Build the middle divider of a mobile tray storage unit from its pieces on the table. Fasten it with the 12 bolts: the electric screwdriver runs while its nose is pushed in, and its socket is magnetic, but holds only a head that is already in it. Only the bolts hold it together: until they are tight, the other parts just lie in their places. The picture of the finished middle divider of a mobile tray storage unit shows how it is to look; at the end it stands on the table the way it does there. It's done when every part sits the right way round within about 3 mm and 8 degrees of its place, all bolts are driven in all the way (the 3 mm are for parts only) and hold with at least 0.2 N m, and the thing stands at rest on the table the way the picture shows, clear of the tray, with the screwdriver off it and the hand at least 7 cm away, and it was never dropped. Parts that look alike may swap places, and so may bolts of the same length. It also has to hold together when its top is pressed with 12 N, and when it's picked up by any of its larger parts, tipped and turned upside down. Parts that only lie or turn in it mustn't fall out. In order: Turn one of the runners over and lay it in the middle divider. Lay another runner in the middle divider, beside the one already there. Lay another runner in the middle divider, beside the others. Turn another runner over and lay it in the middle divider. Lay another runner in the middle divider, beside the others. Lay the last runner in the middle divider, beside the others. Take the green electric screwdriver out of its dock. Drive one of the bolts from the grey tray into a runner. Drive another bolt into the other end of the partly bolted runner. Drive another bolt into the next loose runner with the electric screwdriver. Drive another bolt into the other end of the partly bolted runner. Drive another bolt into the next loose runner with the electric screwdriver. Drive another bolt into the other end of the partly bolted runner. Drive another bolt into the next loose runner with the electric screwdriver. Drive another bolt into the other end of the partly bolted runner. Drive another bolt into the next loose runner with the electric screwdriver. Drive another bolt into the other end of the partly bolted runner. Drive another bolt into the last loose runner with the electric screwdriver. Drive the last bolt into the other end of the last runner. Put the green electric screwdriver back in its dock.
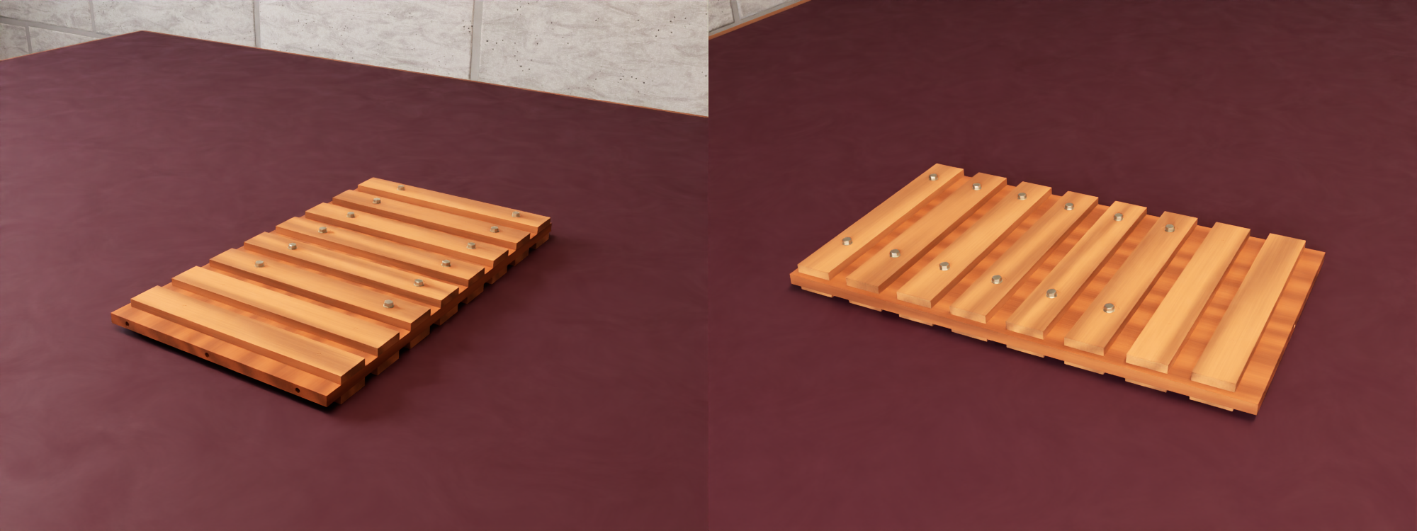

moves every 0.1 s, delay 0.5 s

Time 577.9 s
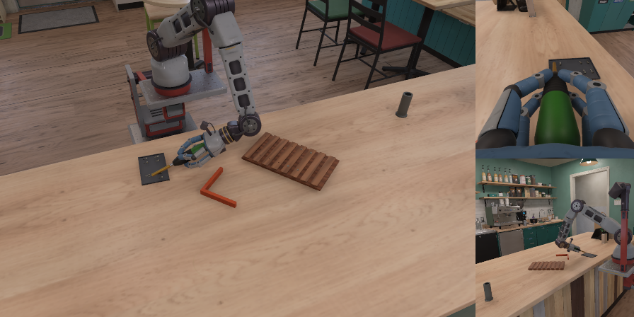C541 R456711490413545481478499598006t520490645i518513646m482512645r482489645e482601540

R542477505497505484500
R539479505496506483500
R536480504497507482500
R534482503498507482500
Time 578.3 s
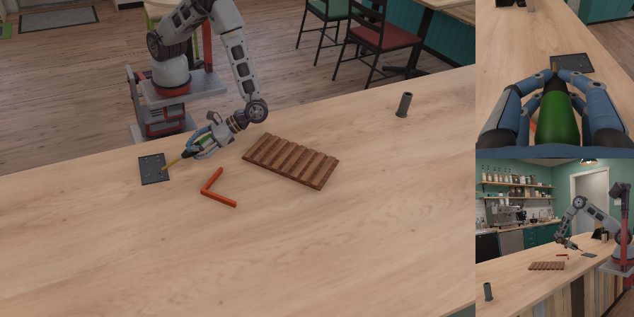C541 R466703491417553482480503598006t520490645i518513646m482512645r482489645e482594546

R532483503498507483500
R531486503498508483500
R530487503499508483500
R529488503499508483500
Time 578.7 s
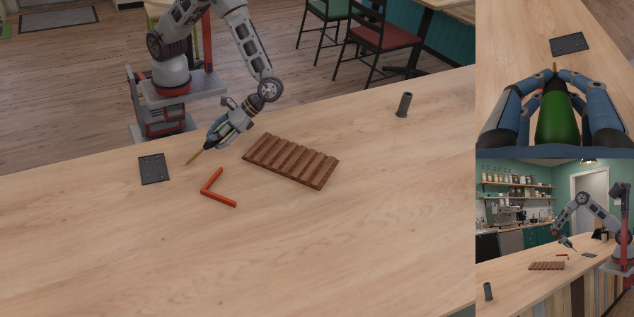C541 R484694494429569484490512599006t520490645i518513646m482512645r482489645e481587554

R529490502500509483500
R529491502500509483500
R530494502501509483500
R532495504501509483500
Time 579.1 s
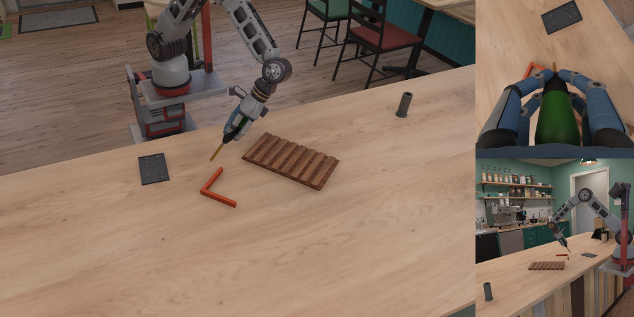C541 R498688495447584489504515599006t520490645i518513646m482512645r482489645e478582559

R534498503501509484500
R535499503502509485500
R534503503502507488500
R530505503502506490500
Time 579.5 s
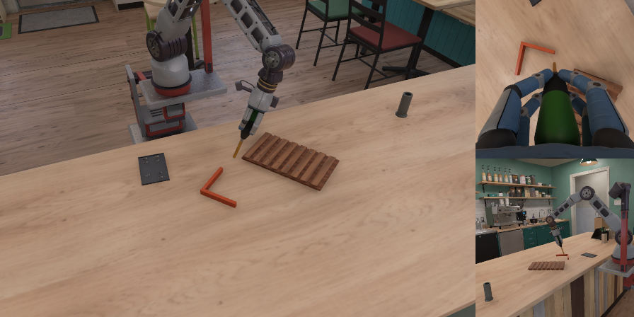C541 R511684497468595493519513597006t520490645i518513646m482512645r482489645e475579561

R524507502502504493500
R515507501501503495500
R510507501
R506506501500501498500
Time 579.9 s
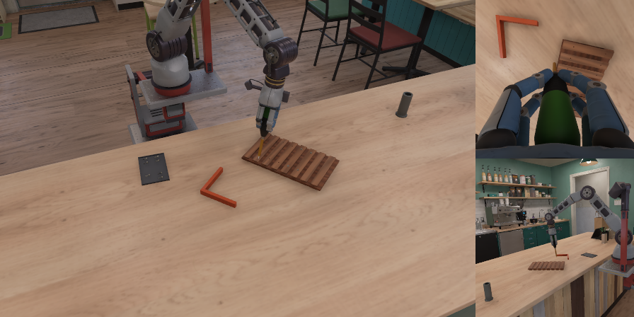C541 R526683499490599498534505594006t520490645i518513646m482512645r482489645e475579561

R503505500
hold
R500499500
hold
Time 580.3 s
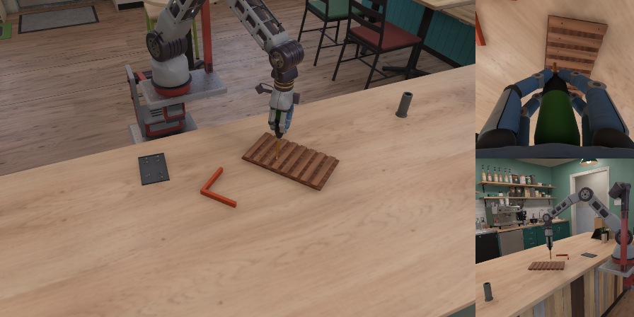C541 R537686500501600501540499592006t520490645i518513646m482512645r482489645e478582560

hold
hold
R500499500
hold
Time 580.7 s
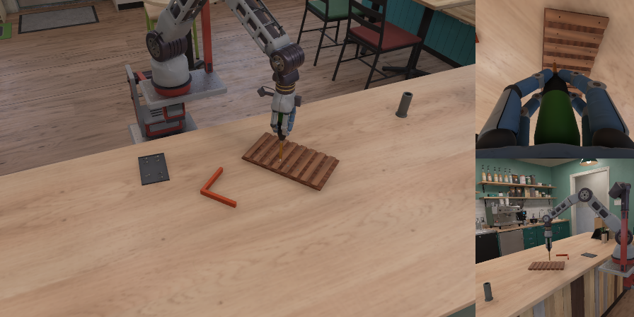C541 R538688500502600501541498591006t520490645i518513646m482512645r482489645e479582559

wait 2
R498500501
R497501502
R497501502
R498501502
R499501501
R499501501
R500502500
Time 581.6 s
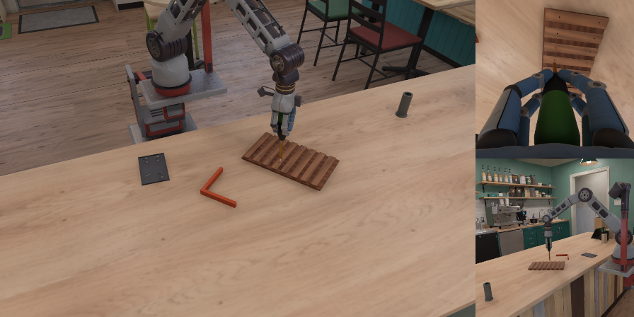C541 R538689500502600501541498591006t520490645i518513646m482512645r482489645e479582559

R500502500
R500502500
R500501500
R500501500
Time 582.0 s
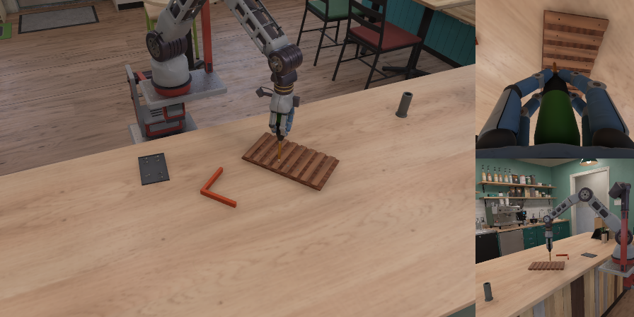C541 R537689501502600501541498591006t520490645i518513646m482512645r482489645e478582559

R500502500
R500502500
R500502500
R500501500
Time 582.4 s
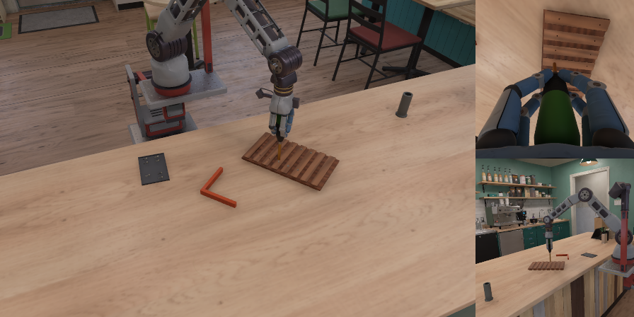C541 R537691501502600501541498591006t520490645i518513646m482512645r482489645e478582559

R500501500
R500502500
R500499500
hold
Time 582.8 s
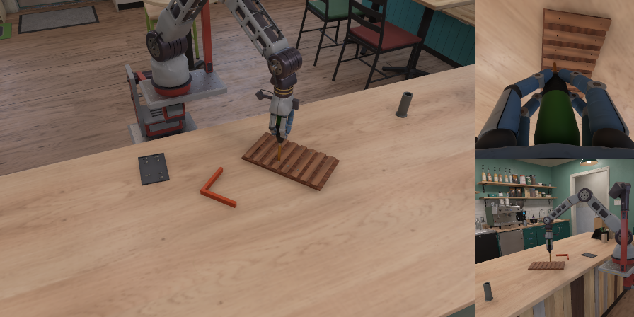C541 R537692501502600501541498591006t520490645i518513646m482512645r482489645e479583559

Rr501521489
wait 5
R500501500
R500502500
R500503500
R500504500
hold
R500503500
R500504500
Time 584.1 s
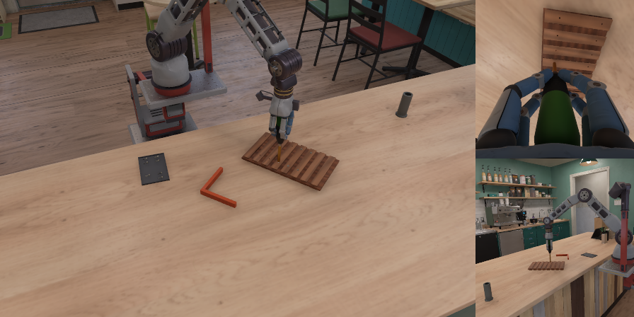C541 R537693501502600501541498591006t520490645i518513646m482512645r482489645e479583559

hold
hold
R500504500i501480491
hold
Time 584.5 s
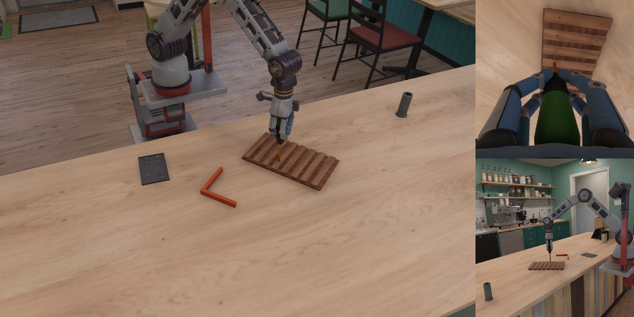C541 R537693501502600501541498591006t520490645i518513646m482512645r482489645e479583558

hold
R500504500
hold
hold
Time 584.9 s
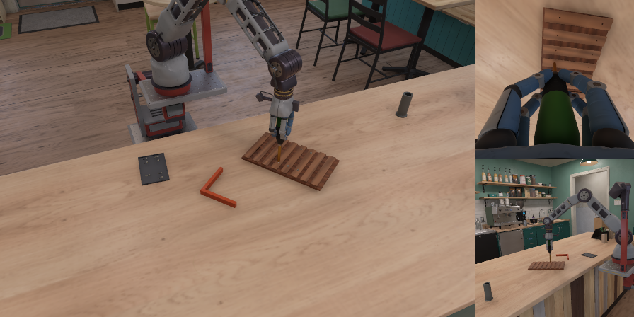C541 R537693501502600501541498591006t520490645i518513646m482512645r482489645e479583558

R500504501
hold
R500504500
hold
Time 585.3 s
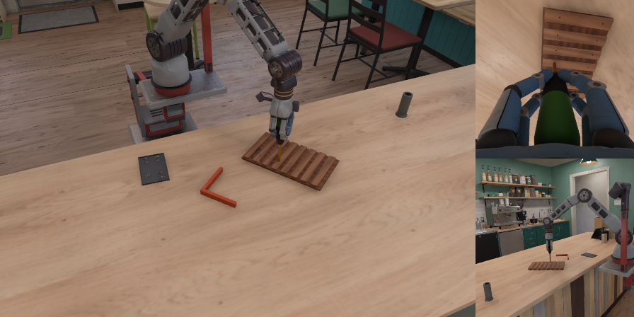C541 R537694501502600501541498591006t520490645i518513646m482512645r482489645e479584558

R500505500
hold
hold
hold
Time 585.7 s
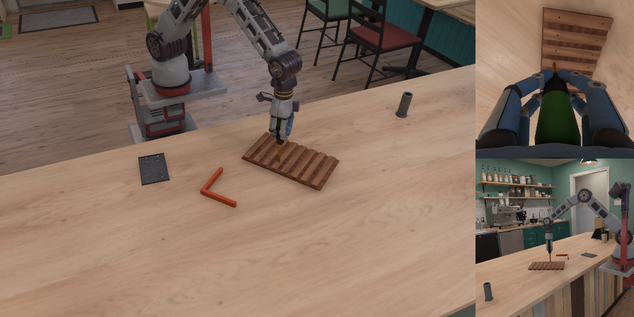C541 R537694501502600501541498591006t520490645i518513646m482512645r482489645e480584558

hold
hold
hold
R499504500
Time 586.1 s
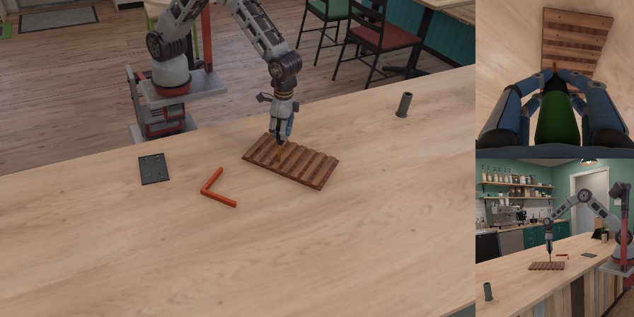C541 R537694501502600501541498591006t520490645i518513646m482512645r482489645e480584558

R499505500
hold
hold
Rm500480490
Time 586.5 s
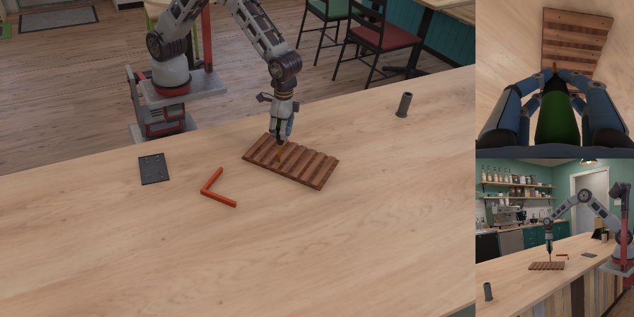C541 R537694501502600501541498591006t520490645i518513646m482512645r482489645e480584558

hold
hold
R500505500
hold
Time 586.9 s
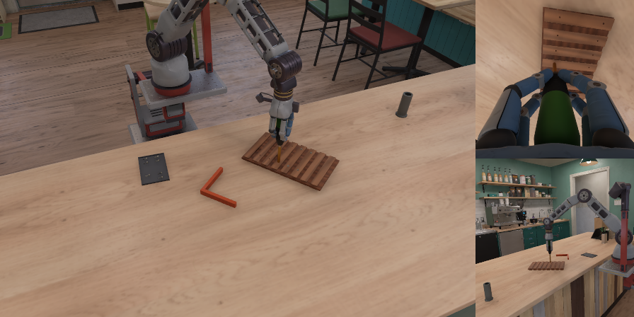C541 R537694501502600501541498591006t520490645i518513646m482512645r482489645e480584558

hold
hold
hold
hold
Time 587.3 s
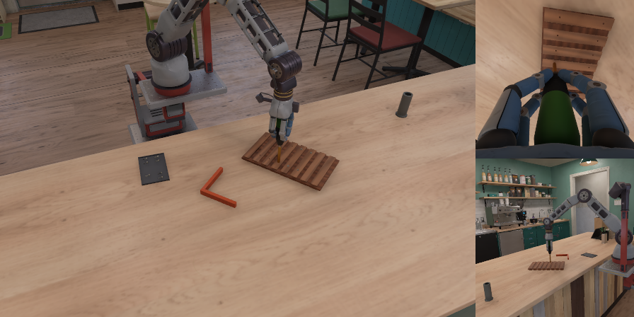C541 R537695501502600501541498591006t520490645i518513646m482512645r482489645e480584558

R500505500
hold
hold
hold
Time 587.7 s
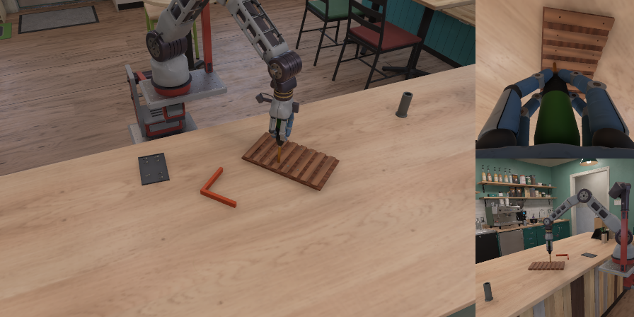C541 R537695501502600501541498591006t520490645i518513646m482512645r482489645e480584558

hold
Rr500520490
hold
hold
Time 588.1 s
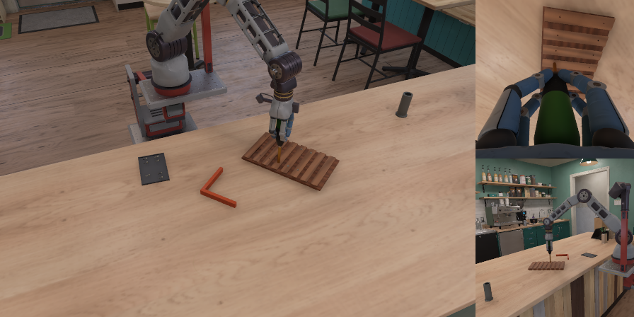C541 R537695501502600501541498591006t520490645i518513646m482512645r482489645e480584558

hold
hold
hold
hold
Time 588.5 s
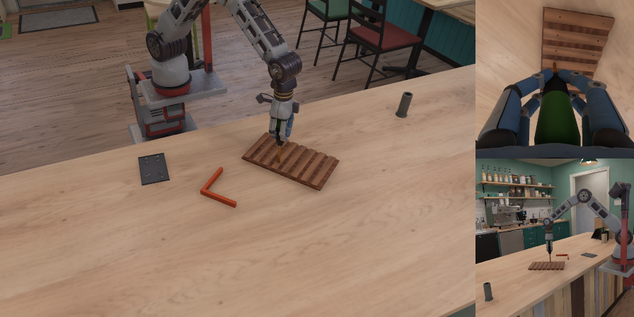C541 R537695501502600501541498591007t520490645i518513646m482513645r482489645e480584558

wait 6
R500503501
R500499501
R503497501500500502500
R510499503498500508500
R518501505496500514500i500479490
R522503506495500517500
R523503505495500517500
R522504505495500517500
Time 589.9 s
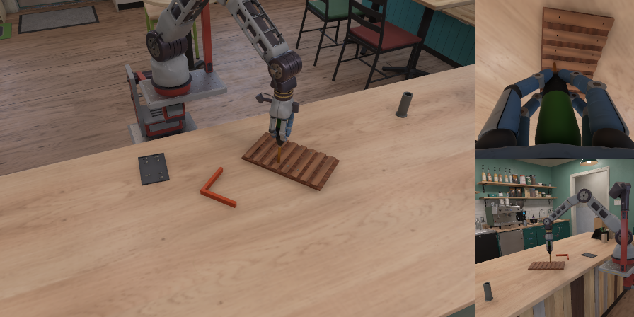C541 R537694501502600501541498591007t520490645i518513646m482513645r482489645e480584558

R519503505495500515500
R516501504496500512500
R510496503498500509500
R502492501499499506500
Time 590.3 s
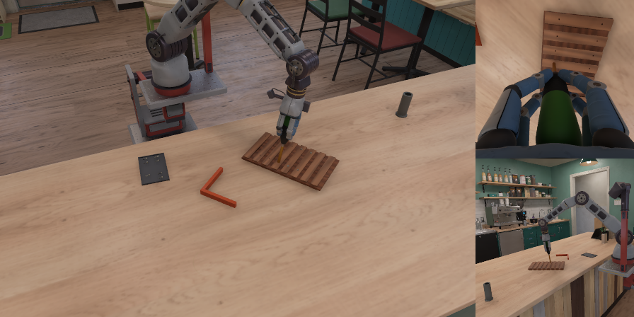C541 R543694502485599497540509591007t520490645i518513646m482513645r482489645e489590559

R493489499500498503500
R483489499500497503500
R474491498501496505500
R467494497502494508500
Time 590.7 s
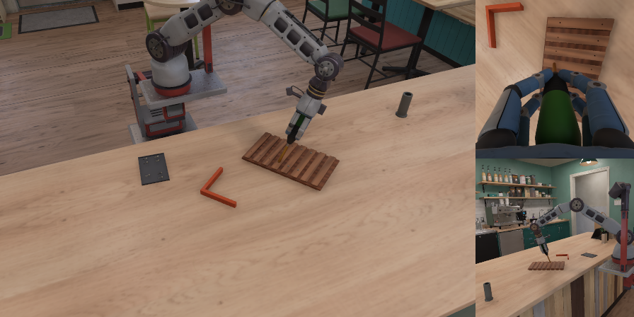C541 R550696504464593490537523590007t520490645i518513646m482513645r482489645e501601560

R461498495502492510500
R456502495503490512500
R455505496504490514500
R457509496504490515500
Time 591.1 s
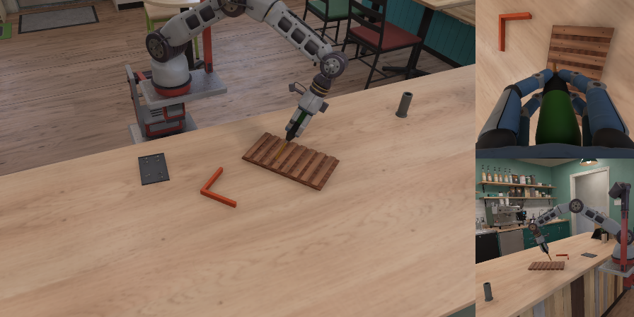C541 R547692504458590489533526591007t520490645i518513646m482513645r482489645e502601560

R458510496504490515500
R459511496505490515500
R459513496506490515500
R458514496506491516500
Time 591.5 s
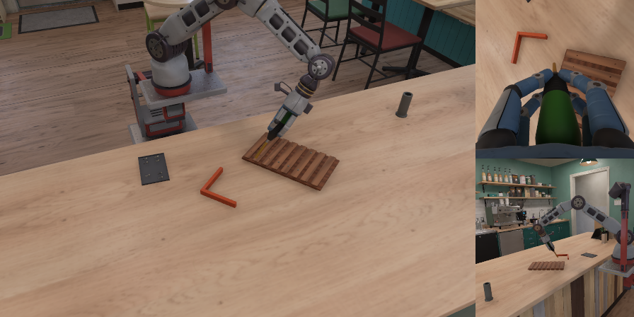C541 R531691502447584486518527595007t520490645i518513646m482513645r482489645e497596560

R457515496506492516500
R456517495506493515500t498513493
R455518495506494513500
R457517495506495511500
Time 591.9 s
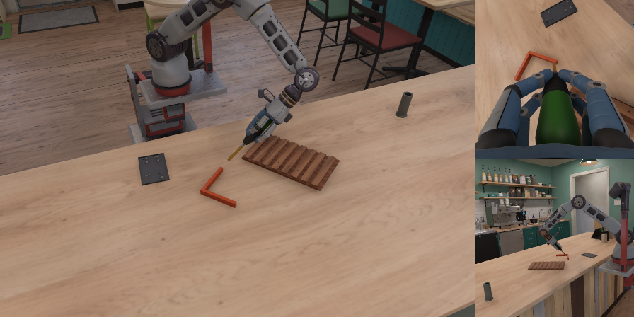C541 R512695500433572482499523597007t520490645i518513646m482513645r482489645e495595558

R462516496505496510500
R470515496503497507500
R477512497502498505500
R484510498502498503500
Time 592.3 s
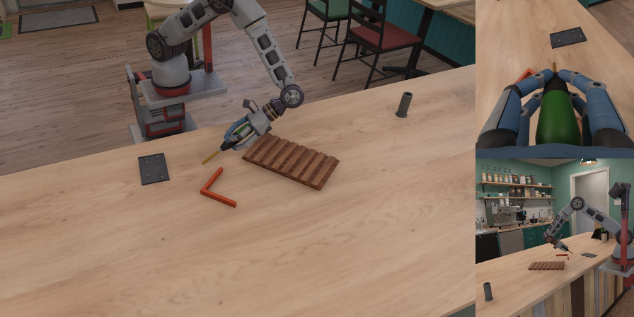C541 R494701498420557479483512598007t520490645i518513646m482513645r482489645e494598554

R490508499501499502500
R494507499
R496506499501500501500
hold
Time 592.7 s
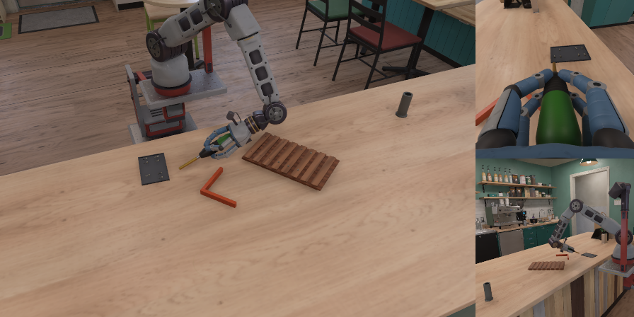C541 R477708496414547477476502597006t520490645i518513646m482513645r482489645e492602548

hold
hold
hold
hold
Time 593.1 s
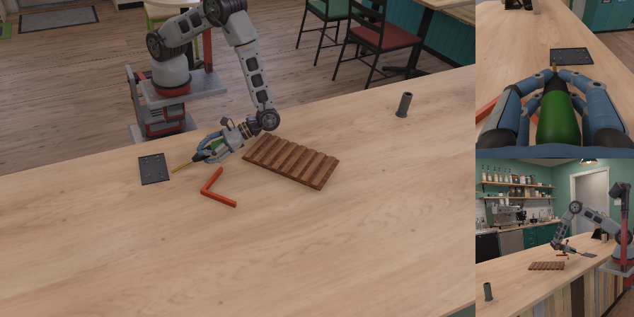C541 R472712495413544477474500597006t520490645i518513646m482513645r482489645e492605545

hold
Rr500520491
hold
hold
Rr500520490
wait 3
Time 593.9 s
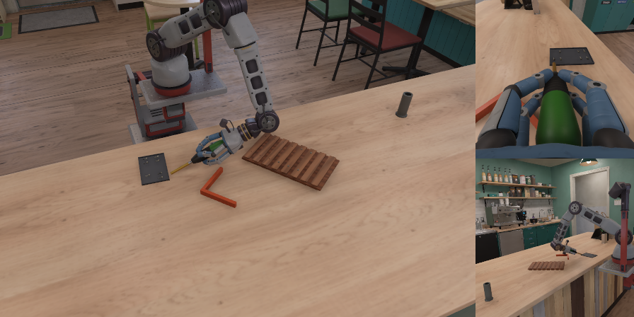C541 R471713495413543477474499597006t520490645i518513646m482513645r482489645e492605544

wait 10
R500500501
R498500501500499500500
R495500502
R494499502500499500500
R494499501500499499500
R494500501
R494501500500499500500
R496502499
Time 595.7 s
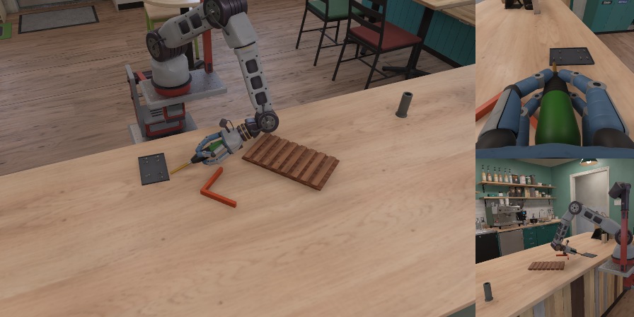C541 R471713495413543476473499596006t520490645i518513646m482513645r482489645e492605544

R496502499
R496503499
R496504499
R496503499
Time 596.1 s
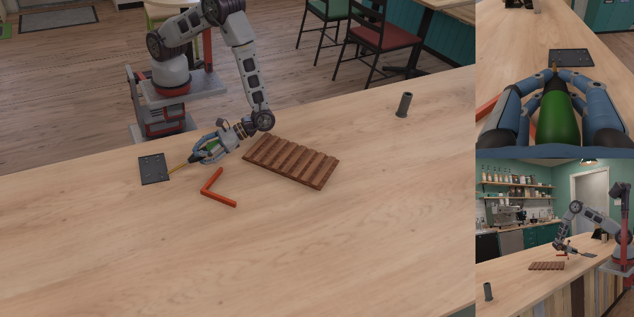C541 R468714496414544475472499596006t520490645i518513646m482513645r482489645e491604545

R496501498t498512494
R495500498
R495499498
R496499498
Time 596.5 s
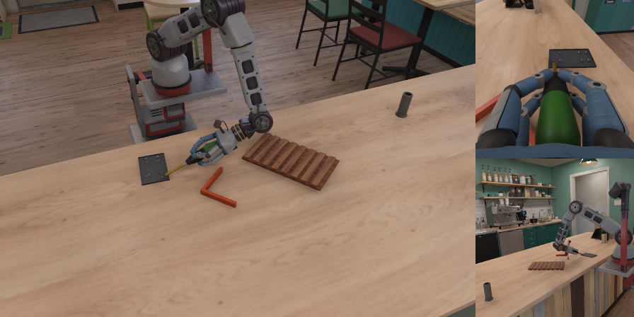C541 R466715495414544475472499596006t520490645i518513646m482513645r482489645e490604544

R496499497
R495499496
R495499496
R495499497
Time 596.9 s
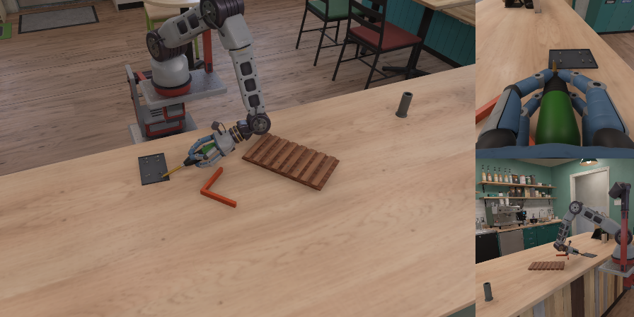C541 R464716494414544475472499596006t520490645i518513646m482513645r482489645e490605543

R495499498
R495499499
R495500499
R495499500
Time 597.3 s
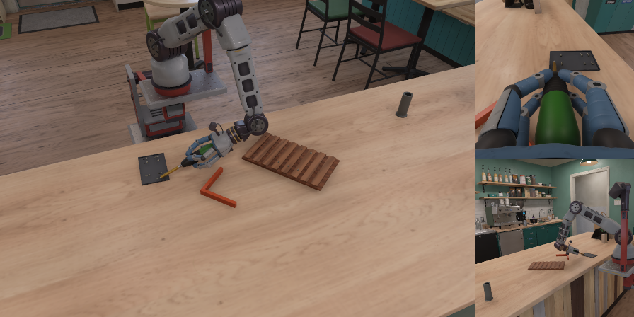C541 R462716493414544475472499596006t520490645i518513646m482513645r482489645e488605542

R494499500
R494499499
R494500498
R495499498
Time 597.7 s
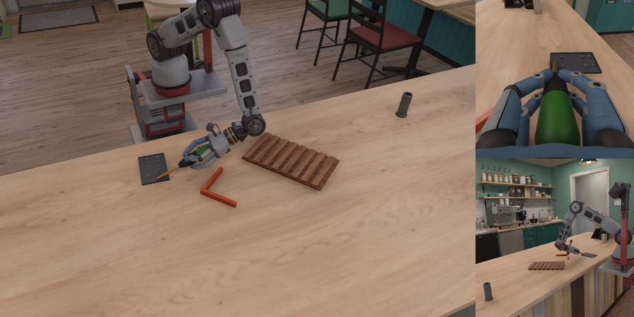C541 R460716492414544475471499596006t520490645i518513646m482513645r482489645e487604541

R495499498
R495499498
R495500499
R495499499
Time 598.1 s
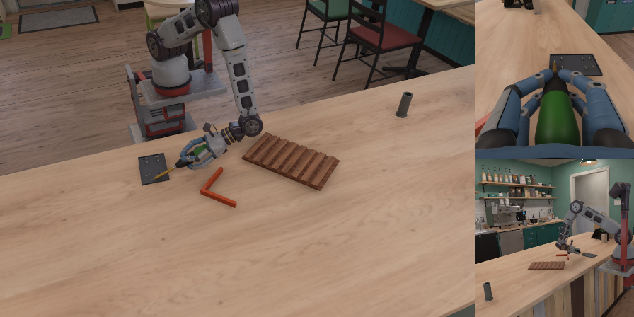C541 R458716492414544475472499596006t520490645i518513646m482513645r482489645e486604540

R494499498
R494499498
R495499498
R496499499
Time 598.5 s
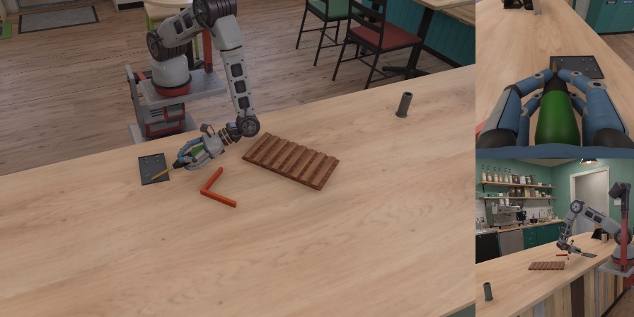C541 R455716491414544475472499596006t520490645i518513646m482513645r482489645e484604539

R497499499
R497499499
Ri500478490
R498500500
